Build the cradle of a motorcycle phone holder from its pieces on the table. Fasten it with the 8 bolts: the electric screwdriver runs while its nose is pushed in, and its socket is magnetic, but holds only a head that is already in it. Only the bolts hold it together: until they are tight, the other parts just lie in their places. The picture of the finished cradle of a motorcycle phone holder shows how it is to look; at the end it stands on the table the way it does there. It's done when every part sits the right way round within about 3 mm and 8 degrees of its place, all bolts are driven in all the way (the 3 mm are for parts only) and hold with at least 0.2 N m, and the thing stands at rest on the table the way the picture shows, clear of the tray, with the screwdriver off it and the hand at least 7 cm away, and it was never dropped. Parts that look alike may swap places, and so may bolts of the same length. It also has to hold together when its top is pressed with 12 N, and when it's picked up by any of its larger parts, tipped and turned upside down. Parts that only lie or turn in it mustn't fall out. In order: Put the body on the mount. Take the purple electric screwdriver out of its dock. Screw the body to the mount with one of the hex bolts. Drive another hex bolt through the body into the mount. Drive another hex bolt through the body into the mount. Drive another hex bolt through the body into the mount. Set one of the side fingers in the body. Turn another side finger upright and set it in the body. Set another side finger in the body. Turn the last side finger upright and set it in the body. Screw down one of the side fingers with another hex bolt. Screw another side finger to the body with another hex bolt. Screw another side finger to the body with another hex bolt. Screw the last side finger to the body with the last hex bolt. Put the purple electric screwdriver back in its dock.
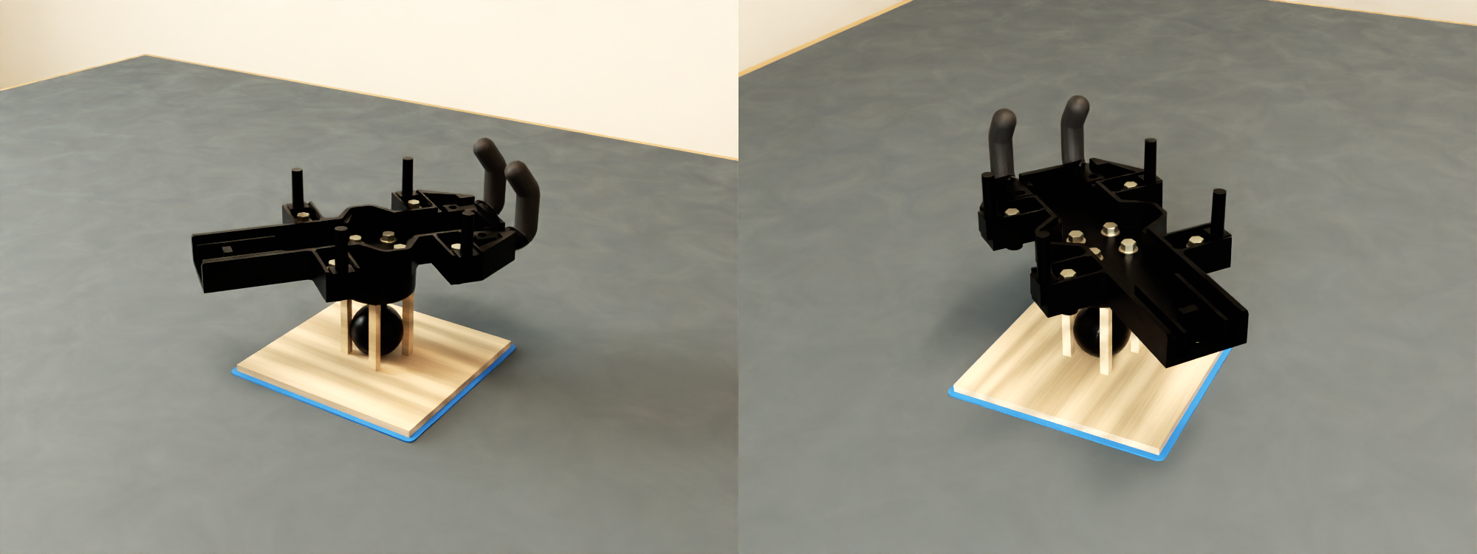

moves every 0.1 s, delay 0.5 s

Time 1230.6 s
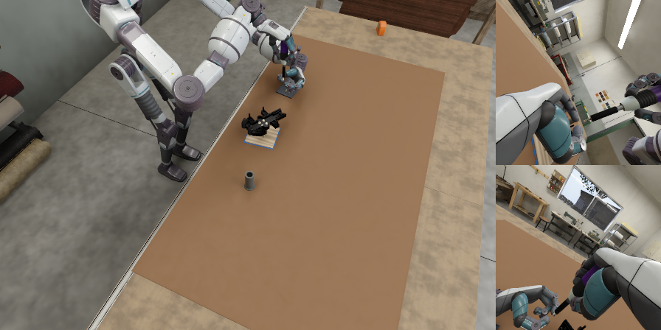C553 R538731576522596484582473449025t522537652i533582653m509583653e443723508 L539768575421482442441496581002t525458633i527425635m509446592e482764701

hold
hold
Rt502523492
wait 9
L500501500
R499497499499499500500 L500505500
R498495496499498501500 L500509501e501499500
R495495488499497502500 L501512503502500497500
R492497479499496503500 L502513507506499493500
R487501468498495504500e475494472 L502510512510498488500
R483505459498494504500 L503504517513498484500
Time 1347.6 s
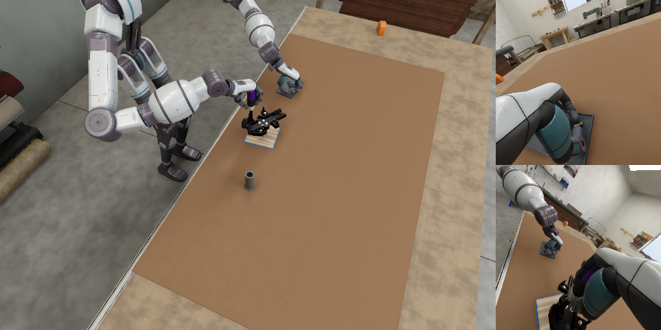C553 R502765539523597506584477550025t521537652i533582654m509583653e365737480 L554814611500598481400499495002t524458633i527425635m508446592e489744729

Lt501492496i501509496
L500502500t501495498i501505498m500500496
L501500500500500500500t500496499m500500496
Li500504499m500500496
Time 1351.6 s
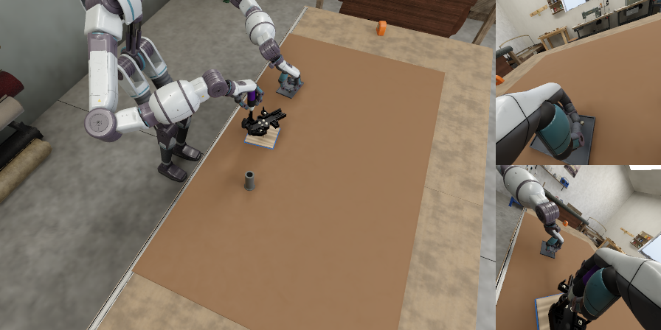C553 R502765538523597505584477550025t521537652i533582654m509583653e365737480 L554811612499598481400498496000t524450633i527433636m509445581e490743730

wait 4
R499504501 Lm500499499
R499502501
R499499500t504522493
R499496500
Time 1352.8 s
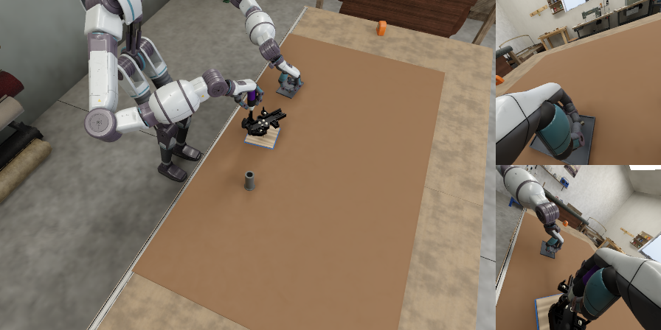C553 R502765538523597505584477550025t521537652i533582654m509583653e365737480 L554811612498598481400498496000t525450633i528433636m509444581e490743730

R500492500m500489496
R500496500
hold
hold
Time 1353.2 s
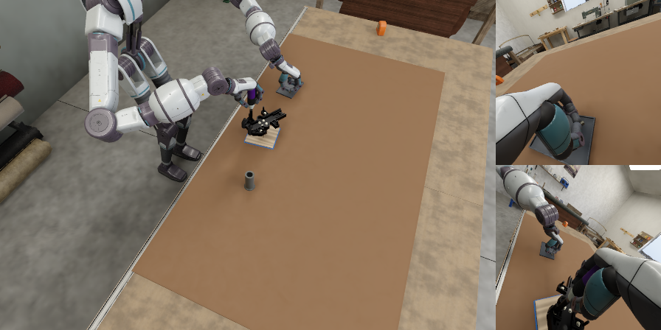C553 R502761539523597506584477550025t522537652i533583654m509583653e365736479 L554811612498598481400498496000t525450633i528433636m509444581e490743730

hold
R500499500t502523493
hold
hold
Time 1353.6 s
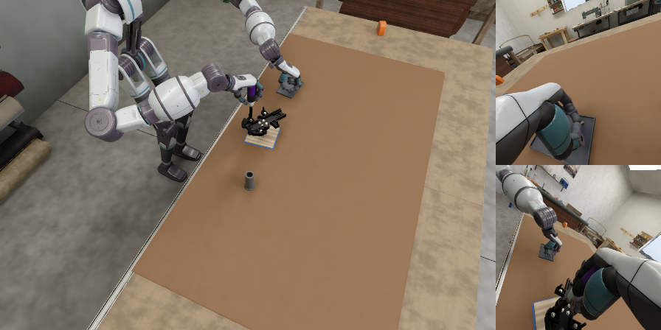C553 R502758539523597506584477550025t522537652i533583654m509583653e366735478 L554811612498598481400498496000t525450633i528433636m509444581e490743730

Rt502523492
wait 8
Li501509495
hold
hold
Li502508495
hold
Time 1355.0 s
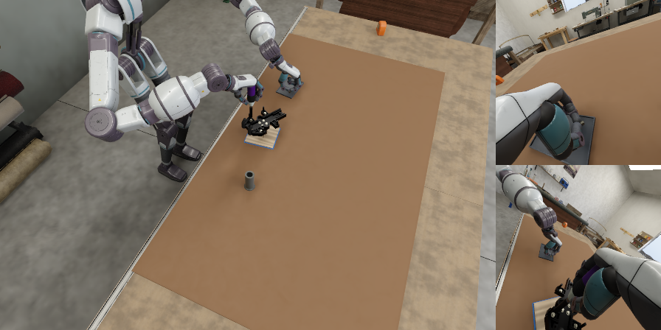C553 R502758539523597506584478550025t522537652i533583654m509583653e366735478 L554811612498598481400498496000t525450633i528433636m509444581e490743730

Rt501522493
hold
Rt501522492
hold
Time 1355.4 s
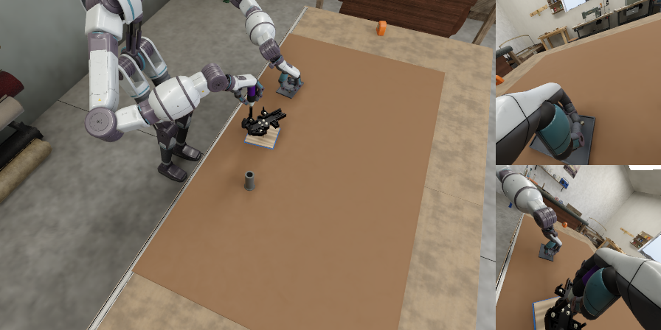C553 R502758539523597506584478550025t522537652i533583654m509583653e366735478 L554811612498598481400498496000t524450633i527433636m509444581e490743730

hold
hold
Lt501494498
hold
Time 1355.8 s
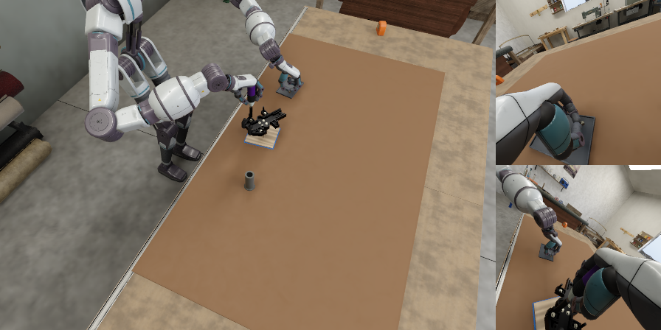C553 R502758539523597506584478550025t522537652i533583654m509583653e366735478 L554811612498598481400498496000t525450633i528433636m509444581e490743730

hold
hold
hold
hold
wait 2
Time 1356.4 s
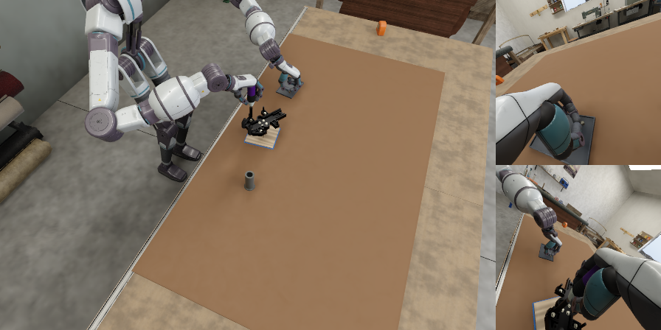C553 R502758539523597506584478550025t521537652i533582654m509583653e366735478 L554811612498598481400498496000t525450633i528433636m509444581e490743730

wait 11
Li501509494
hold
Lt501496498i501507495m500500501
Lt501498499i501504497m500501502
Lm500501503
Lm500501504
Lt500498499
Lm500500502
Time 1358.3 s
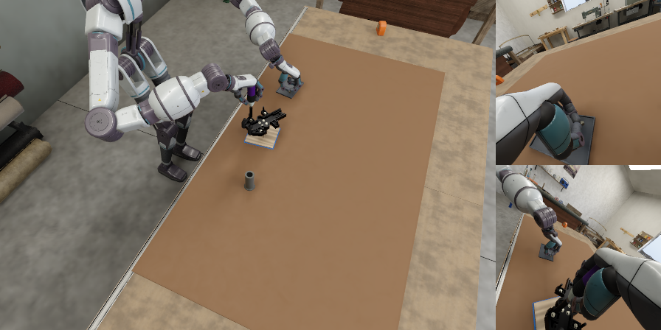C553 R502758539523597506584478550025t521537652i533582654m509583653e366735478 L554811612498598481400498496000t524450633i528433636m509444581e490743730

hold
Lm500500501
hold
R500497501 L500499500500501500500
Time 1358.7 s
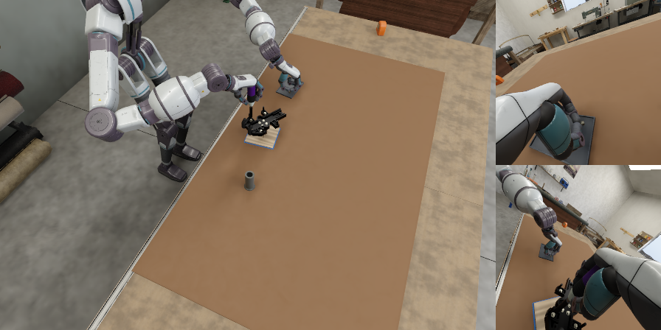C553 R502758539523597506584478550025t521537652i533582654m509583653e366735478 L554811612498598481400498496000t525451633i528433635m509446585e490743730

R503493503 L501495500498504501500
R507487506500501501500 L501490500495508501500
R513480511 L501484500492514503500
R518473516500502502500 L499480498489519504500
R523467519500502502500 L498473493486524505500e505471523
R526466520500502503500 L495471487485526506500
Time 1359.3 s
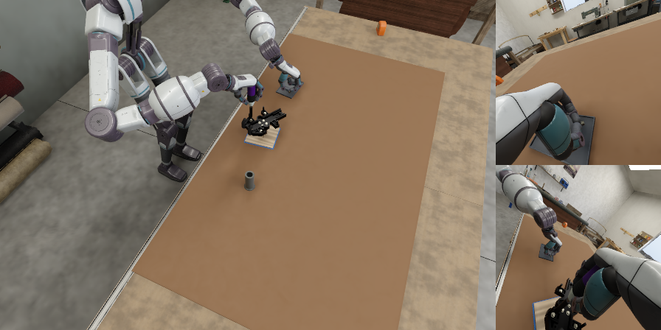C553 R502758539523597506584478550025t521537652i533582654m509583653e367735478 L554811612498598481400498497000t525451633i528433635m509446586e490743730

R528469522500502503500 L494470481485526506500
R529473523500502502500 L491472476484525506500
R530475524501502502500 L491472473484524507500e506501491
R532476525501502502500 L491472472483522509500e499521482
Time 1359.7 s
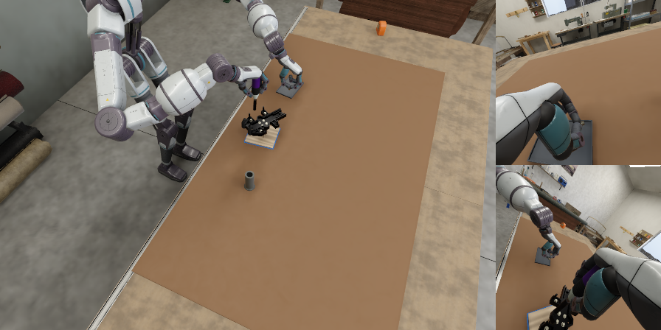C553 R508749544521598506585479548025t521537652i533582654m509583653e375736480 L554804610489595471402495519000t525451633i528433635m509446586e490737736

R533476527500502502500 L490475470481518513500
R534477529500502502500 L490477469480513517500
R534477529500502502500 L490480469479509521500
R533479527500502502500 L489482470479506523500t501497499i501505497
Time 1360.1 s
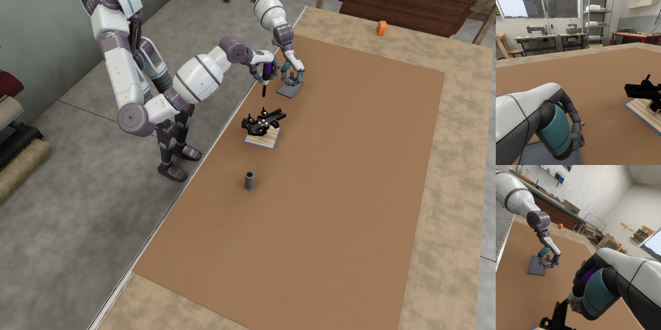C553 R517739552517598505587482546025t521537652i533582654m509583653e396735484 L550794603472588461414495550000t525451633i528433635m509446586e494728740

R529484523500502502500 L490482473479504525500t501496499m500500499
R524491519500502501500 L490481476480503526500i501506496m500500498
R516499513500502501500 L492482482480503526500t501495498
R509505508501502501500 L495482487480503526500i501507496m500499498
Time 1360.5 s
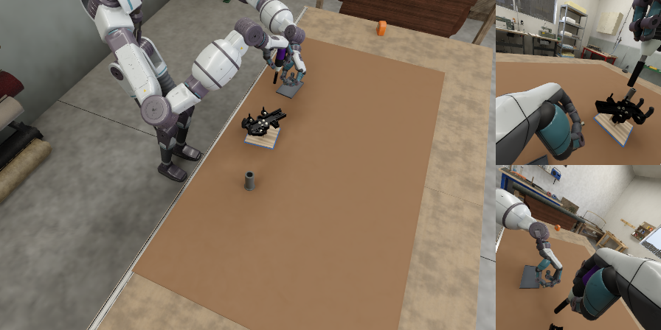C553 R533729564513599506589486543025t521537652i533582654m509583653e416731492 L545781589445567450431498572000t525451633i528433635m509446586e494736731

R504507503 L497484492482503523500t500494497i501508495m500499498
R501506500500501500500t501522493 L498485496485503520500t501494497
R499503500 L499488499489502515500t501493497m500500498
L499493500492501510500i502509495m500500498
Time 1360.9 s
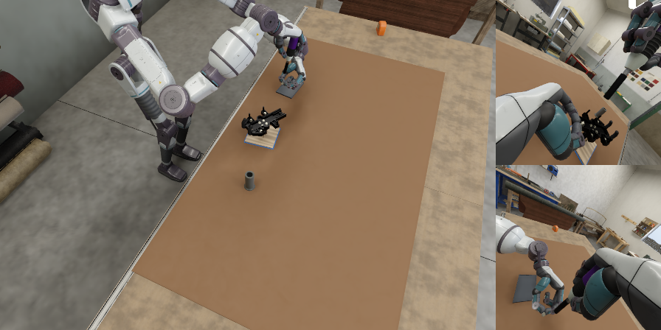C553 R544724573510599505591489541025t521537652i533582654m509583653e433727500 L540772578425529440436496577000t525451633i528433635m509446585e491750717

Lt501492496i502510494m500500498
R500499500 L500499500498500502500m500500498
hold
Lm500499498
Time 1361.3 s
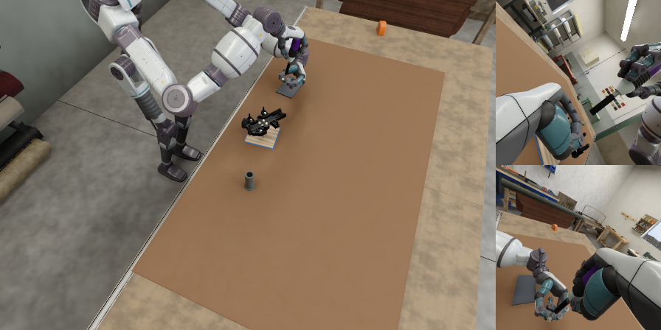C553 R546726574508599506592490539025t521537652i533582654m509583653e435727503 L539764575420491441441496580000t525451633i528433635m509445583e485760706

hold
hold
hold
hold
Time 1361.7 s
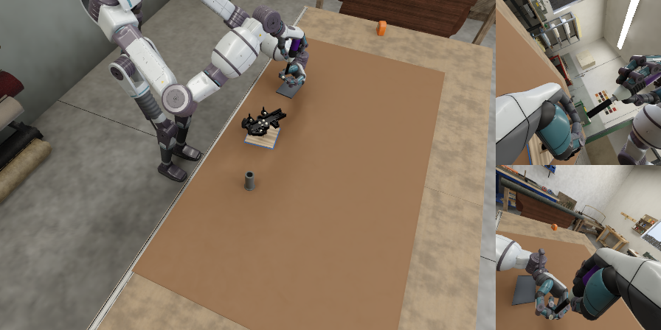C553 R546727575509599506592490539025t521537652i533582654m509583653e435728503 L539762575421483442441497581000t525451633i528433635m509445580e483763703

hold
hold
hold
hold
hold
hold
hold
hold
hold
hold
hold
hold
hold
Li502510493
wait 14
Rt502523492
hold
hold
hold
hold
hold
hold
hold
hold
hold
hold
hold
Lt500492497
hold
hold
hold
hold
hold
